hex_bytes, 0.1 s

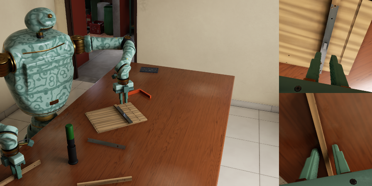R -540 920 1017, 1 100 1, 78 0 -62, 28. L -88 831 1537, 0 100 0, 89 0 45, 19. Base. Camera 937, 0 45 89, 100 -1 0

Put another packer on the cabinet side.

7FF806807800800800FFD800800800800800800D41800800800
